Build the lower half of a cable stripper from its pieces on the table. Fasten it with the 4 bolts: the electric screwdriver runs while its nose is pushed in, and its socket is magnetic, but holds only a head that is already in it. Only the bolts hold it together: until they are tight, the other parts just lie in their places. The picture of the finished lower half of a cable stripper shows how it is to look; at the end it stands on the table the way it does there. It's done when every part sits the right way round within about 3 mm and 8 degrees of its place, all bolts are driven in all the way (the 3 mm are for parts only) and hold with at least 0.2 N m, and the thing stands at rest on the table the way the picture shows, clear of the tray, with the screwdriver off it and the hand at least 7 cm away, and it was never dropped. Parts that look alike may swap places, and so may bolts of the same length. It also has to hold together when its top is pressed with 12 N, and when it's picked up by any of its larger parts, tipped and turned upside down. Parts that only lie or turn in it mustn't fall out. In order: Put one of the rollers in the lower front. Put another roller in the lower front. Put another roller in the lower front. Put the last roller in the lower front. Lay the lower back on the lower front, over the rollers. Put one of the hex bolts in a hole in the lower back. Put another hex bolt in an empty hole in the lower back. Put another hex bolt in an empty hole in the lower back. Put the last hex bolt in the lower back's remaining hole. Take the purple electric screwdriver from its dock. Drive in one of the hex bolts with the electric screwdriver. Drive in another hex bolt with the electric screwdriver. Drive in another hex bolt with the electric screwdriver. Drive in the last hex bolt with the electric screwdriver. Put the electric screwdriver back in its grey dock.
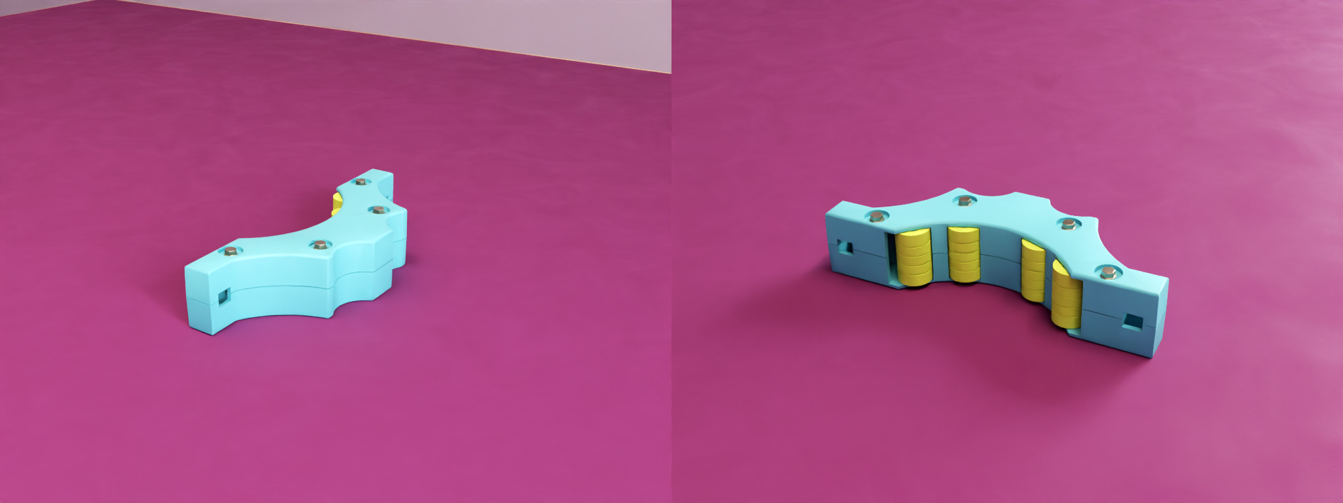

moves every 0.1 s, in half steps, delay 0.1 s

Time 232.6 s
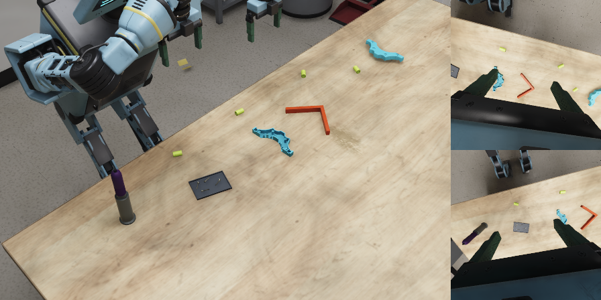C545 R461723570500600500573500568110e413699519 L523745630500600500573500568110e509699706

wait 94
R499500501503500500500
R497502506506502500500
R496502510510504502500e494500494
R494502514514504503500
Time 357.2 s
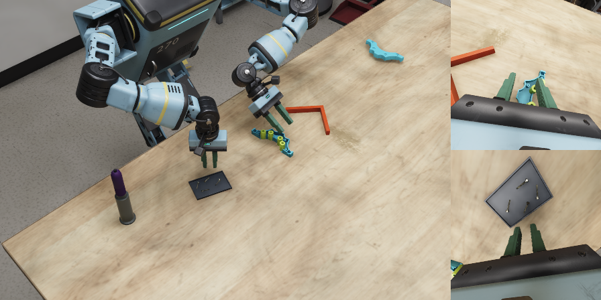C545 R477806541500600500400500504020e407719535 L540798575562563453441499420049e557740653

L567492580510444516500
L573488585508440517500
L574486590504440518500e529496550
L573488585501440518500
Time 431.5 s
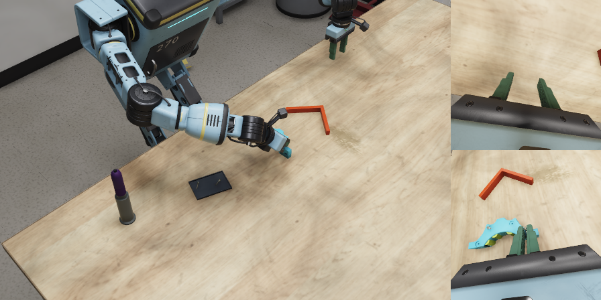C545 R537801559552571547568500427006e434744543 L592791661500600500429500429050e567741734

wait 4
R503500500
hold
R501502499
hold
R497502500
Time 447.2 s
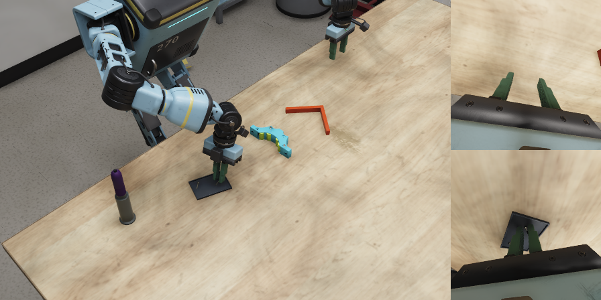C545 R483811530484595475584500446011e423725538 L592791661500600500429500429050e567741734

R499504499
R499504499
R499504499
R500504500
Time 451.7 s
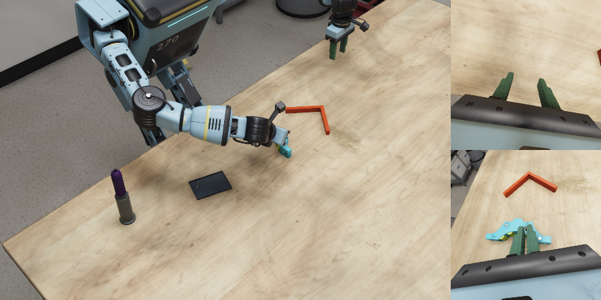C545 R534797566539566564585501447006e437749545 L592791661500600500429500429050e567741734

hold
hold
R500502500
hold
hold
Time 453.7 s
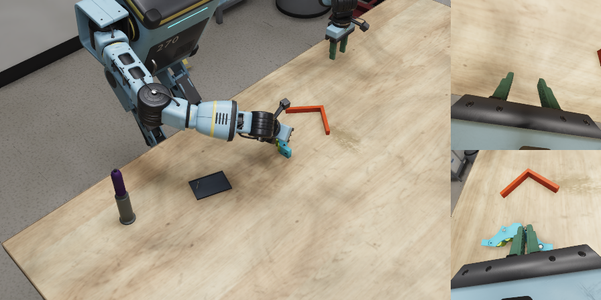C545 R536799570537571560585501447006e440747547 L592791661500600500429500429050e567741734

R503506506
R501504504
hold
R500502503
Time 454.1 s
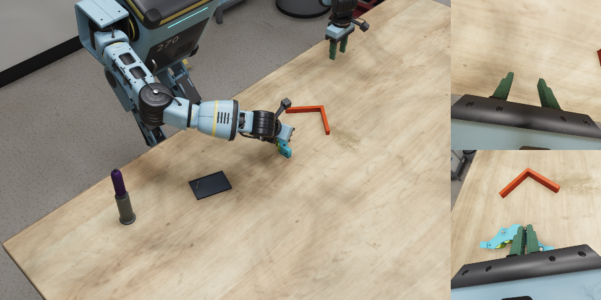C545 R537800571537571560585501447006e441748547 L592791661500600500429500429050e567741734

R501504501
hold
R500502500
hold
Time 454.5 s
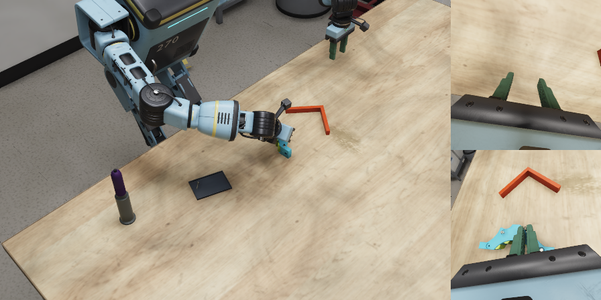C545 R537801571537571560585501447006e441748548 L592791661500600500429500429050e567741734

R499502499
R500504500
hold
R500500500
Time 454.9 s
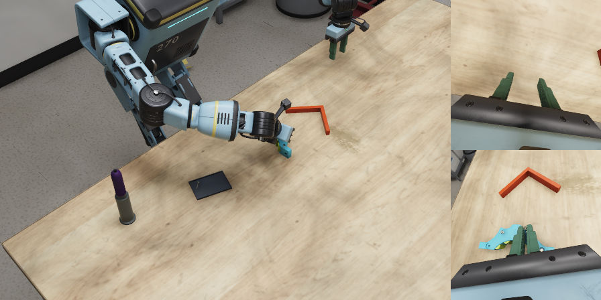C545 R537801571537571560585501447006e441749548 L592791661500600500429500429050e567741734

hold
hold
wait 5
R501502499
R503502497
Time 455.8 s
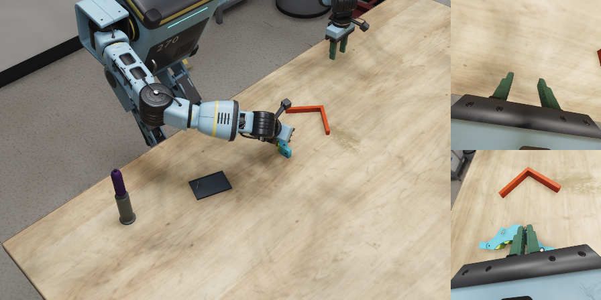C545 R537801571537571560585501447006e441748548 L592791661500600500429500429050e567741734

R501502499
R500502500
R496502501
hold
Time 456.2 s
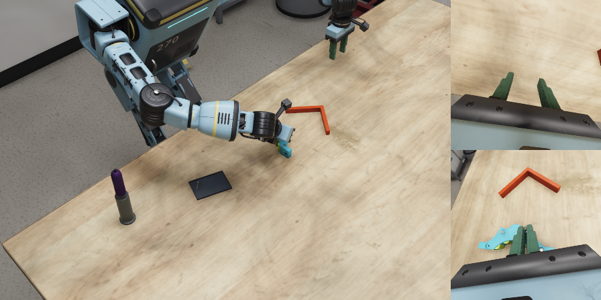C545 R537801571537571560585501447006e441749547 L592791661500600500429500429050e567741734

R499504501
R503504500
hold
R503504500
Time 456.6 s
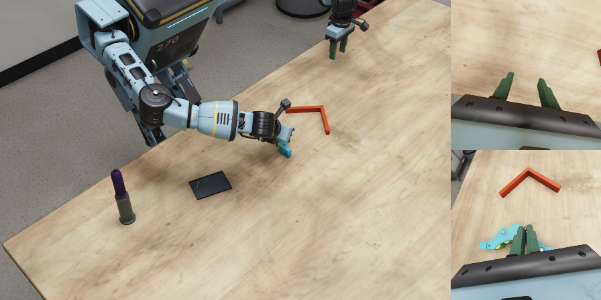C545 R537801571537571560585501447006e441749548 L592791661500600500429500429050e567741734

R503504500504500499500
R500504500510500493500
R499504499517502489500
R497500497521502487500
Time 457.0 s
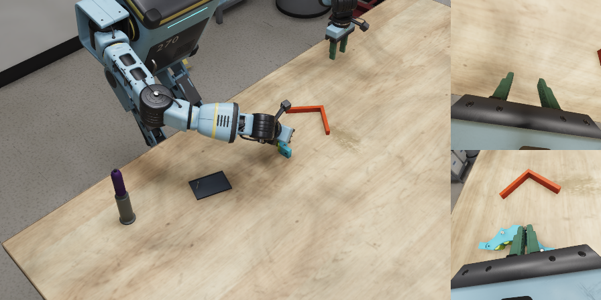C545 R537801571538568562585501447006e441751548 L592791661500600500429500429050e567741734

R497500497523500486500
R497500497523500486500
R497500497521500487500
R499502496518500487500
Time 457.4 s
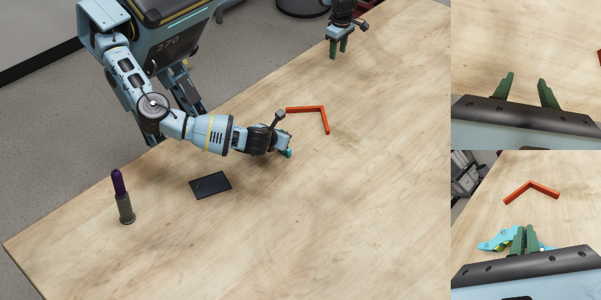C545 R536802570546551573584501446006e438760549 L592791661500600500429500429050e567741734

R499502496516500490500
R500504497511500494500
R500504500506500497500
R500504500
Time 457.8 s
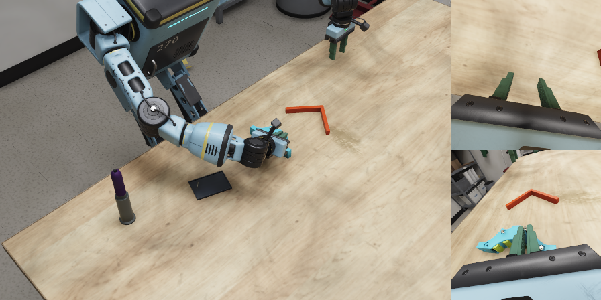C545 R536802570548540578585502447006e438764551 L592791661500600500429500429050e567741734

R500504500
hold
R500504500500500500500
hold
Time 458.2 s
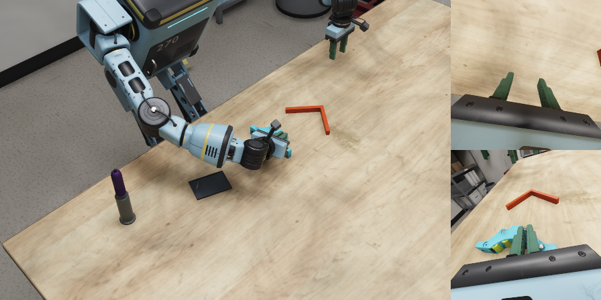C545 R536802570549539578585501447006e438764551 L592791661500600500429500429050e567741734

hold
hold
hold
R500504500500500500514
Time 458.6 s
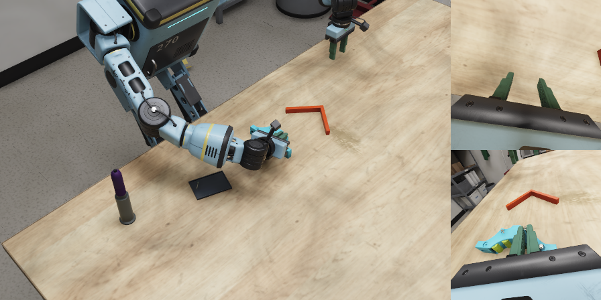C545 R536802570549539578585501447006e438764551 L592791661500600500429500429050e567741734

R500504500500500500508
hold
hold
hold
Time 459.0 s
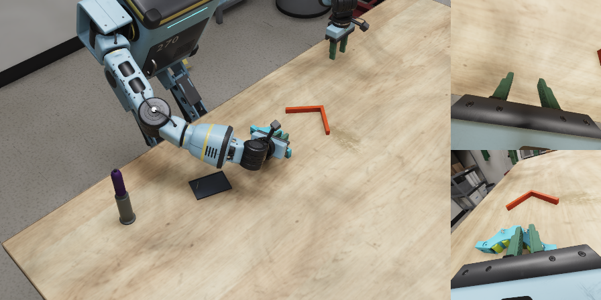C545 R536802570549539578585501447014e438764552 L592791661500600500429500429050e567741734

hold
hold
hold
hold
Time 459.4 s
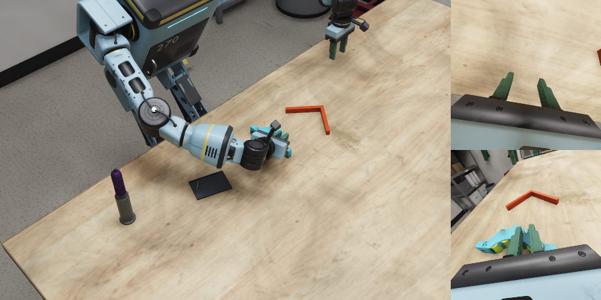C545 R536802570549539578585501447014e438764552 L592791661500600500429500429050e567741734

hold
hold
hold
hold
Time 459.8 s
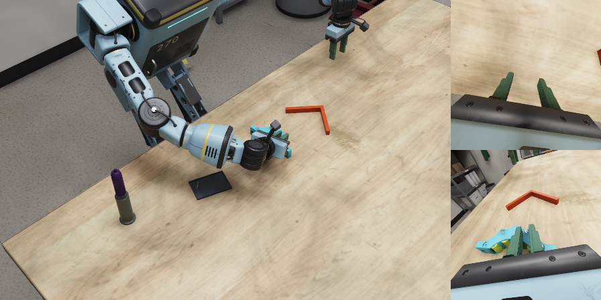C545 R536802570549538578585501447014e438764552 L592791661500600500429500429050e567741734

hold
hold
hold
hold
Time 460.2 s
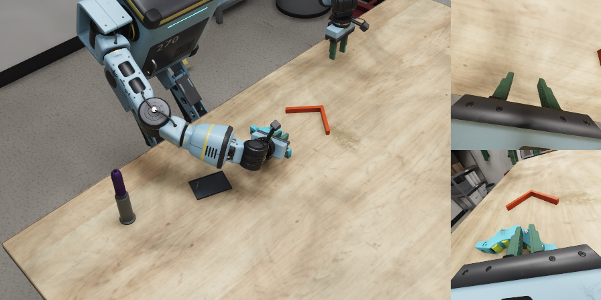C545 R536802570549538578585501447014e438764552 L592791661500600500429500429050e567741734

hold
hold
hold
hold
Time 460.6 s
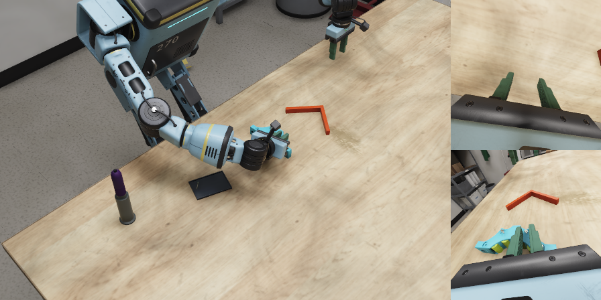C545 R536802570549538578585501447014e438764552 L592791661500600500429500429050e567741734

hold
hold
hold
hold
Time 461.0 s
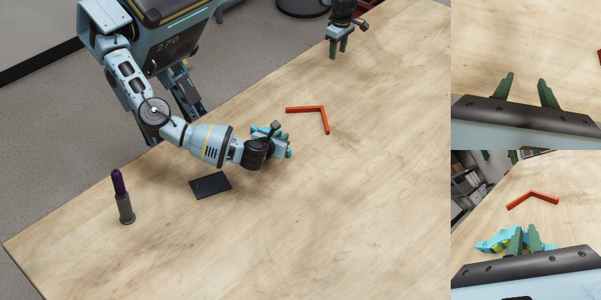C545 R536802570549538578585501447014e438764552 L592791661500600500429500429050e567741734

hold
hold
hold
hold
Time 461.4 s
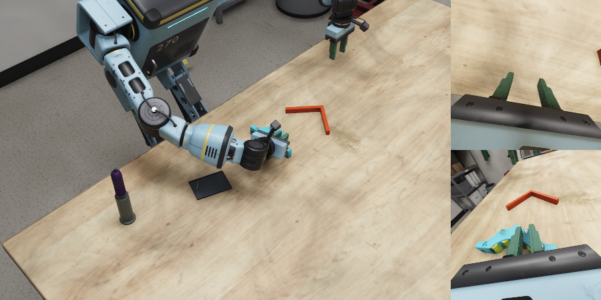C545 R536802570549538578585501447014e438764552 L592791661500600500429500429050e567741734

hold
hold
hold
hold
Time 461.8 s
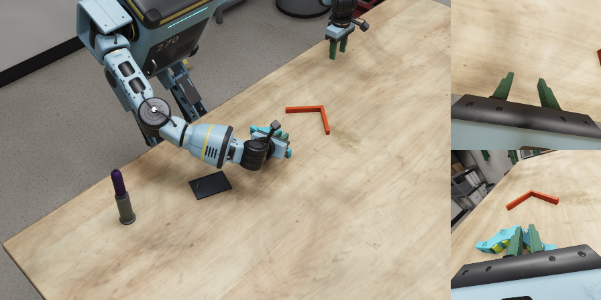C545 R536802570549538578585501447014e438764552 L592791661500600500429500429050e567741734

hold
hold
hold
hold
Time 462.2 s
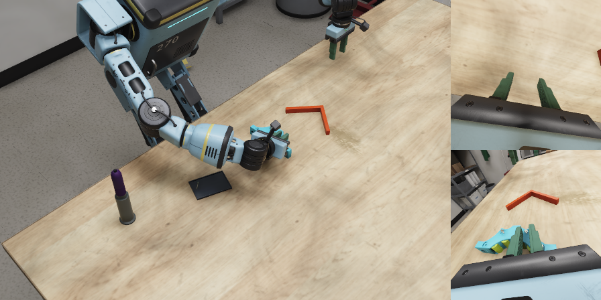C545 R536802570549538578585501447014e438764552 L592791661500600500429500429050e567741734

hold
hold
hold
hold
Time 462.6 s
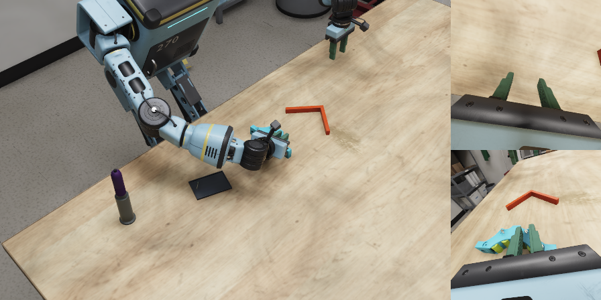C545 R536802570549538578585501447014e438764552 L592791661500600500429500429050e567741734

hold
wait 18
R499502499
R499498499
R500492500499500501500
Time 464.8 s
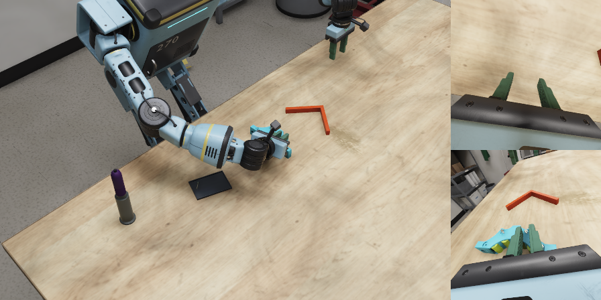C545 R536802570549539578585501447014e438764551 L592791661500600500429500429050e567741734

R499484501
R493480499496498501500
R486480494491496506506
R475482486484496510500e480464474
